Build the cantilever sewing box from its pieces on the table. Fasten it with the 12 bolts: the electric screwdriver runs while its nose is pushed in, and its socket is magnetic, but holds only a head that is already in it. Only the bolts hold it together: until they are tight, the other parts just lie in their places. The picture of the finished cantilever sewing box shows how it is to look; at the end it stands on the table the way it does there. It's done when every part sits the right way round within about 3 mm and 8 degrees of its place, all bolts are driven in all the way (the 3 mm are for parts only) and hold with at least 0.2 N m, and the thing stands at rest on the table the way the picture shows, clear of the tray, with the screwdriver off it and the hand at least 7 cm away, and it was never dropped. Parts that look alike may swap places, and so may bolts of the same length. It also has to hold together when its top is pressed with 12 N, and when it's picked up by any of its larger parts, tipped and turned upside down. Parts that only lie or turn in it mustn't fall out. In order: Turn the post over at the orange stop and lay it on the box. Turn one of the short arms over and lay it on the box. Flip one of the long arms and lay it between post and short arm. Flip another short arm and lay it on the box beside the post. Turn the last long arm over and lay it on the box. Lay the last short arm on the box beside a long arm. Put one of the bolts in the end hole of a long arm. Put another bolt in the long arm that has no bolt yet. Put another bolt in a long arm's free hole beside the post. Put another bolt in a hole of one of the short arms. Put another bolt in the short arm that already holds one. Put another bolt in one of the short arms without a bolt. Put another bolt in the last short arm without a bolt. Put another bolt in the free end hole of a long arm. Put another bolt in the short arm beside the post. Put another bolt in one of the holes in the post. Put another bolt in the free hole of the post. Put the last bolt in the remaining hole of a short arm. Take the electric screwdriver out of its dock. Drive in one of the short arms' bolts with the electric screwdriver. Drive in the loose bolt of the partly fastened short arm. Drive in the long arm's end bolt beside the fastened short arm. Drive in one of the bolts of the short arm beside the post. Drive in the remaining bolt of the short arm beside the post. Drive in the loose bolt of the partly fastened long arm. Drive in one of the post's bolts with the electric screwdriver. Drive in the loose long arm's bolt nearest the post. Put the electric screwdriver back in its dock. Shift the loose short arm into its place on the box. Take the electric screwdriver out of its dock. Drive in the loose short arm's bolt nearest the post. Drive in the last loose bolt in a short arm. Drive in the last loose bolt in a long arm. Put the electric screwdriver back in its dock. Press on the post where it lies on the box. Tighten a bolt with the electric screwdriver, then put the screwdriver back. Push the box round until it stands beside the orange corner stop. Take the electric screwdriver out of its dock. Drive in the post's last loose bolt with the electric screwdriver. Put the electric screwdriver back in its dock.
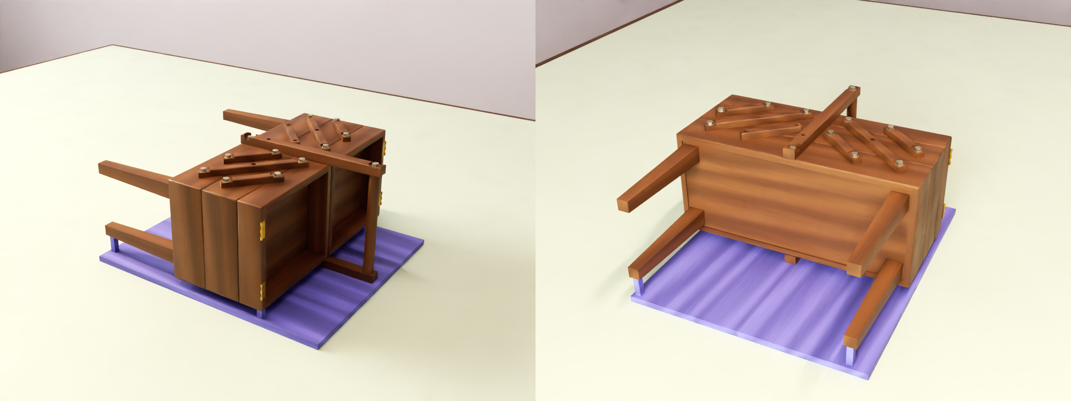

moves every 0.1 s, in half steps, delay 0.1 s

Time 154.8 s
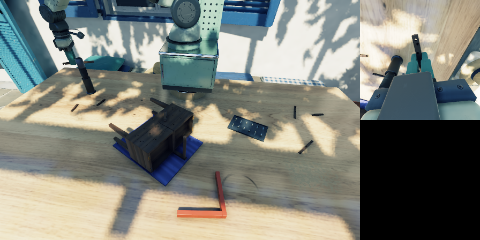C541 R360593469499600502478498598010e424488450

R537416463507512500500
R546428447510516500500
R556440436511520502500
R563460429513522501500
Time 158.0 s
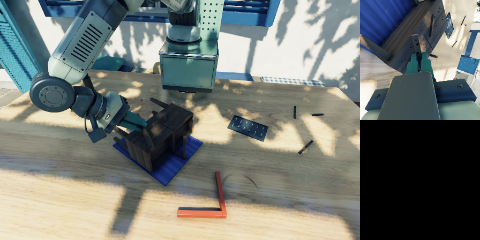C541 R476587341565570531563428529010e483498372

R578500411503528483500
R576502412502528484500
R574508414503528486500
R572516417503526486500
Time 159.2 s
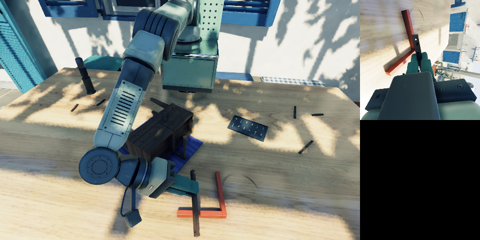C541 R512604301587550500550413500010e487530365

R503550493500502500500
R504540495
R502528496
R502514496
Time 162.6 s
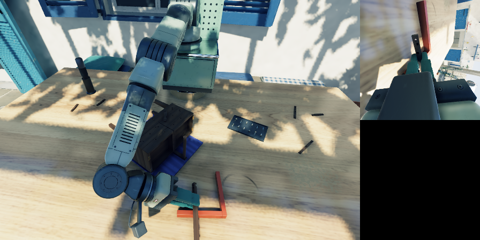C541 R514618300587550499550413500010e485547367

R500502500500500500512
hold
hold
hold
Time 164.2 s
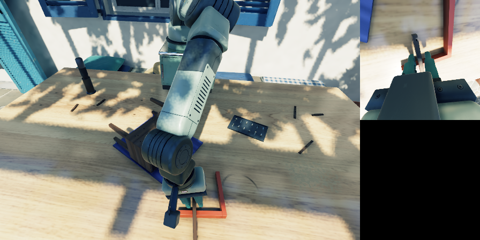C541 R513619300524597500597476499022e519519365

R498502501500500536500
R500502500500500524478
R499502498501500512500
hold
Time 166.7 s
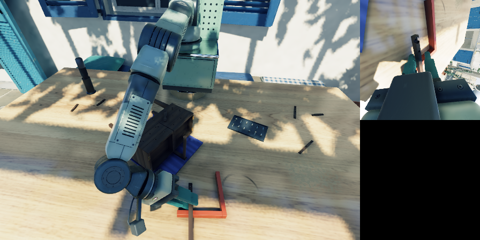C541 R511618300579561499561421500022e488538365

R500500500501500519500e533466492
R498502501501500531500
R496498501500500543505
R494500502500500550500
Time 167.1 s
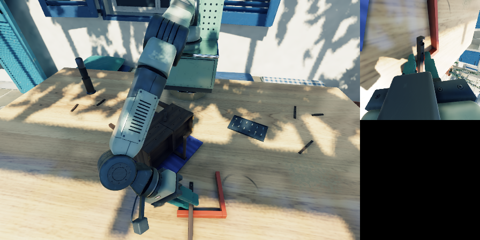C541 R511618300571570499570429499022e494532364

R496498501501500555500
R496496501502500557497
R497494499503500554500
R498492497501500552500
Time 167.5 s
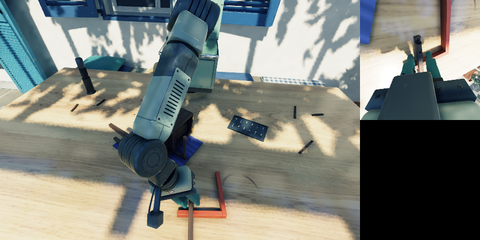C541 R510618300541591499591459499027e511519364

R497494492501500548515
R499492481500500536503
R498496472501500526507
R498498465501500516500
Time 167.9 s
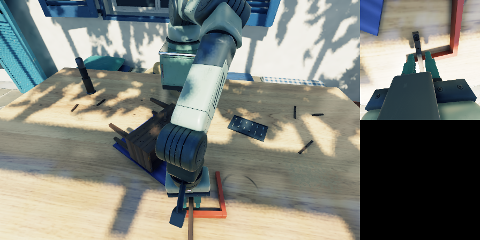C541 R510616298510599500599490499031e526518366

R500498464501500512500
R498498472
R499498481499500503500
hold
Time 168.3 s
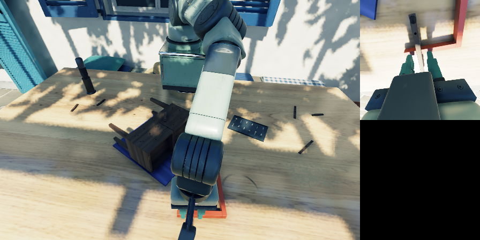C541 R510616292501600500600499499031e525526365

hold
R502500499500500500504
R502500499
hold
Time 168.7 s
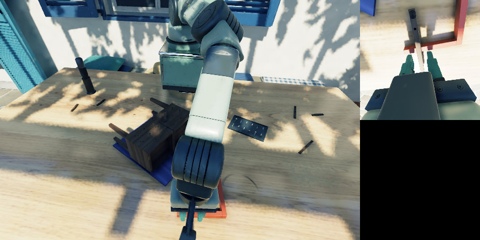C541 R510616291500600500600500499033e524527365

R500500500500500500497
R500500500
hold
hold
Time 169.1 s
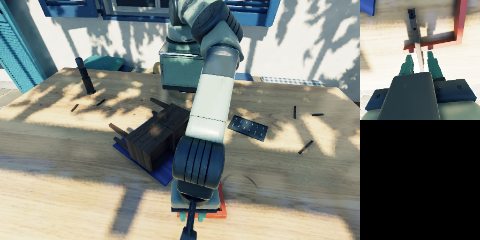C541 R510616291500600500600500499032e524527365

hold
hold
hold
hold
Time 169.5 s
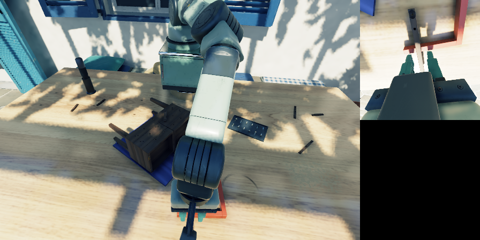C541 R510616291500600500600500499032e524527365

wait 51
R500500500500500500503
R500502500
R500504500500502500493
R500508500500504500500
R497512499500504500489
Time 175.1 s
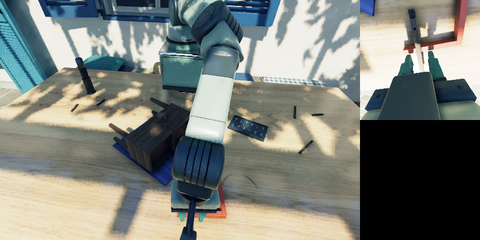C541 R510616291500600500600500498033e524528365

R497514499500504500500
R498514501500504500500
R500510500
R500504500500502500486
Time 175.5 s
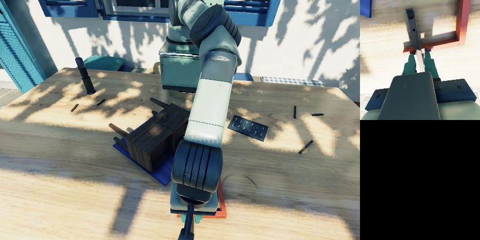C541 R510619291500600500600500495022e523530365

hold
R500500500
hold
R500500500500500500497
R498492501500498500497
R499480503500498500497
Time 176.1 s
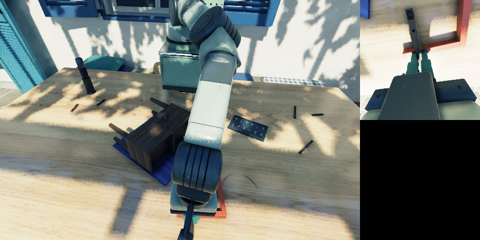C541 R510619291500600500600500494011e523530365

R498458511500494500497
R496436522500490500497
R492420534500482500497e540410519
R489418548500476500497
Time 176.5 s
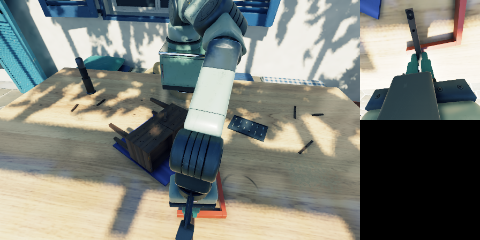C541 R509611293500600500600500498011e526521366

R487424562501468502497
R482432573501464502497
R479442584501458502497
R479448591500454500497
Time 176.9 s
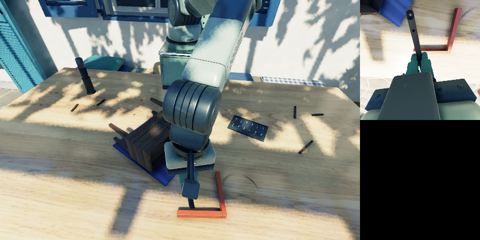C541 R506596305500600500598500519011e533500372

R480462596502452499500
R478472599503452501500
R476486601503452501500
R476496603501450502497
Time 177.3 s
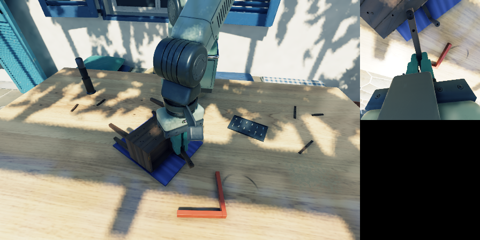C541 R502587324500600499586500550011e533481382

R476508593500454500497
R481520578500460500497
R485522553503474501497
R494520531503484501497
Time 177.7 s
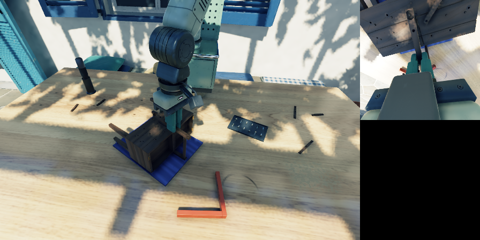C541 R497589343500600499566501575011e527469389

R496512512500494500497
R498506504500498500497
R498500501500500500497
R500500500500500500497
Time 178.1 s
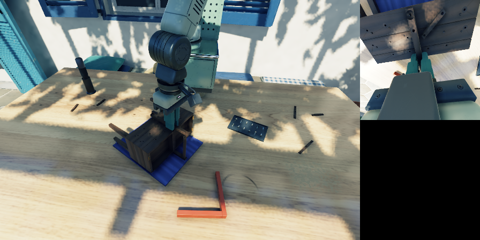C541 R496592347500600500560500580011e525469389

R500500500500500500497
R500500500500500500497
R500500500500500500497
R500500500500502500497
R500500500500502500497
R500500500500500500497
R500500500500500500497
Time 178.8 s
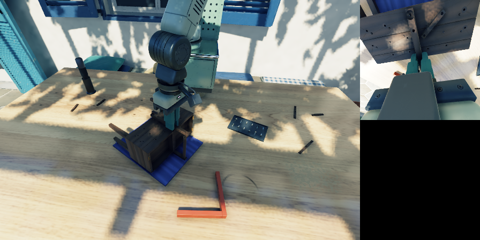C541 R496592347500600500560500580011e525469389

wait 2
R500500500500500500497
R500500500500500500497
R500500500500500500497
R500500500500500500497
R500500500500500500497
R500500500500500500497
R500500500500500500497
R500500500500500500497
R500500500500500500497
R500500500500500500497
R500500500500500500497
R500500500500500500497
R500500500500500500497
R500500500500500500497
R500500500500500500497
R500500500500500500497
R500500500500500500497
R500500500500500500497
R500500500500500500497
R500500500500500500497
R500500500500500500497
R500500500500500500497
R500500500500500500497
R500500500500500500497
R500500500500500500497
R500498500500500500497
R500498500500500500497
R500500500500500500497
R500500500500500500497
R499500498500500500497
R499500498500500500497
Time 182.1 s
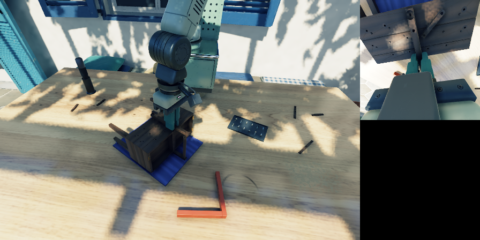C541 R496592347500600500560500580011e525469389

R498504501
R498506501500500500497
R497510502500500500497
R497512502500500500497
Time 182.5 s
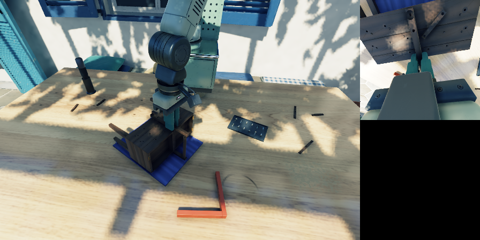C541 R496592347500600500560500580011e524469388

R498512504
R499508503500500500497
R500504500500500500497
R500504500
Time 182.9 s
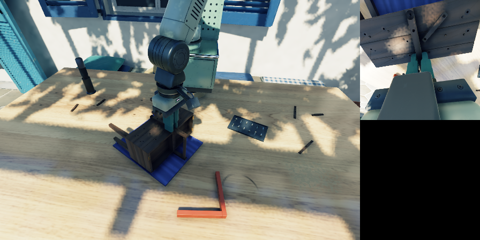C541 R495594348500600500560500580011e524470387

hold
R500504500
hold
hold
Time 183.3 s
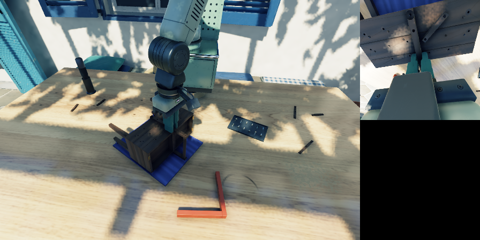C541 R495595348500600500560500580011e524471387

hold
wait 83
R500502500500500500514
R500502500500500500508
hold
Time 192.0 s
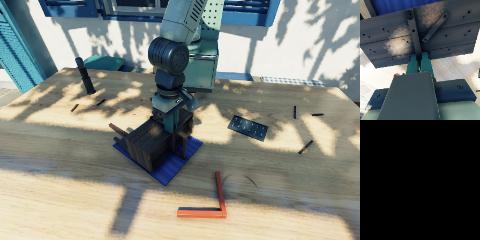C541 R495595348500600500560500580011e523471387

hold
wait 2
R500498500
R500496500
R500494500
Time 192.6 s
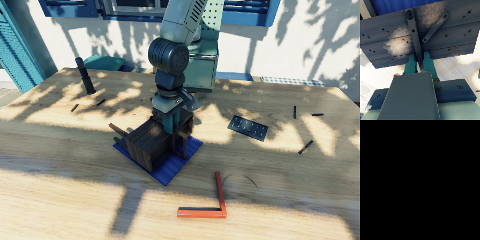C541 R495595348500600500560500580019e523471387

R500490500
R498486501
R496482505500496500500
R486478512500492500504
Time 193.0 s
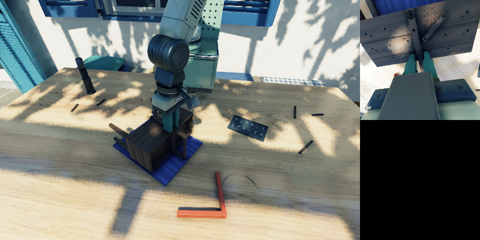C541 R495593348500600500560500580019e524469388

R469470526500482500500
R450468541500472500500
R438480554502462499500
R426494562502456499500
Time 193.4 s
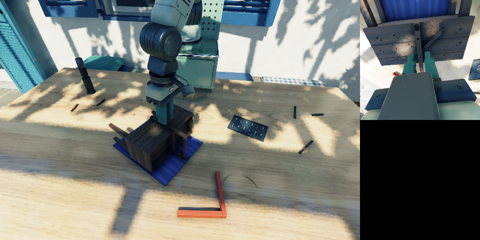C541 R489588353500600499550501586023e519464392

R421504565501454502500
R421510568501454502504
R421512568500454500500
R419516567500454500503
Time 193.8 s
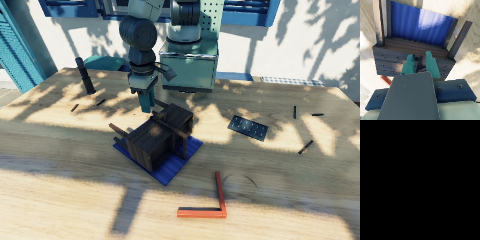C541 R473588366500600500521500598027e504459396

R420518564500454500500
R421520565500454500500
R424520563500454500500
R424520566500454500504
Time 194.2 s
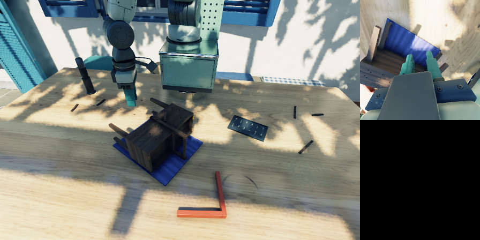C541 R456591379500600499488501599030e485459400

R424520563500454500500
R424522563501456502503
R420524564501454502500
R423526564500456500500
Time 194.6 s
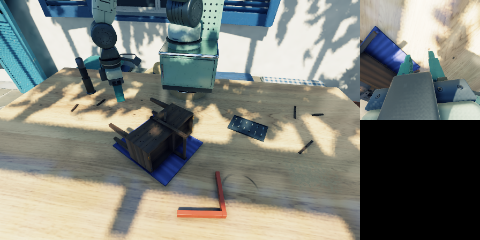C541 R440596392500600500456500590037e467461407

R421528565500456500500
R423528564500456500504
R426530562500456500500
R426534562500456500500
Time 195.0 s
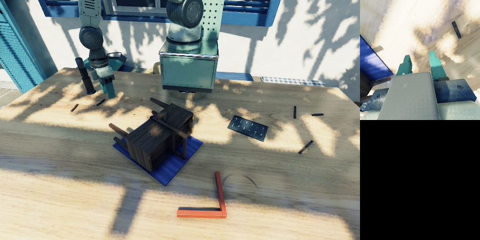C541 R424601405500600500430500572041e451466418

R428538558500458500500
R433540555501462502503
R447540543501470502500
R461536531500478500500
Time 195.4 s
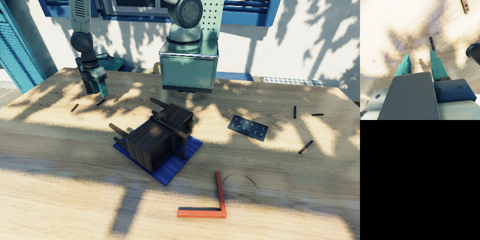C541 R409609418500600500412500548044e437474428

R476528518500488500500
R490518509498494501500
hold
hold
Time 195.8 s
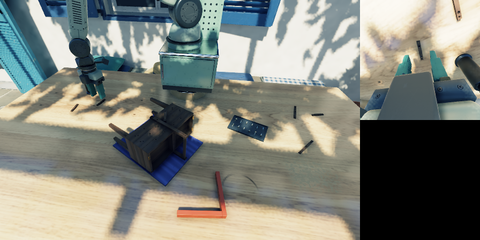C541 R404615422500600500407500538044e431480432

hold
hold
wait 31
R499504498500500500495
R497508492
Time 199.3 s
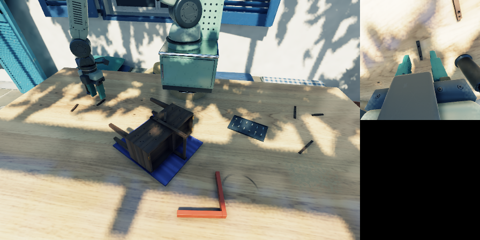C541 R404615422500600499407500537044e431480433

R495516486502500499482
R493524478
R490530475500500500493
R491528480
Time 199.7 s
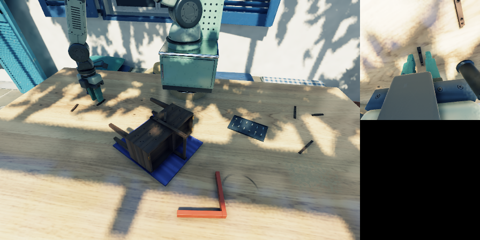C541 R402619419500600500407500537020e430483430

R494524487
R497518495
R500514500
hold
